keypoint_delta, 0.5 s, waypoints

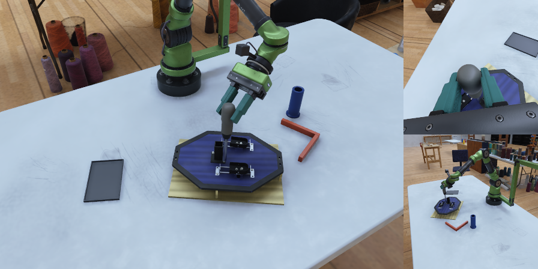R 61 540 654, -54 58 -61, -75 -2 66, 34. Camera 768, -1 68 73, 100 1 0

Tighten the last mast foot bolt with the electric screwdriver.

R500504499474500523525501479
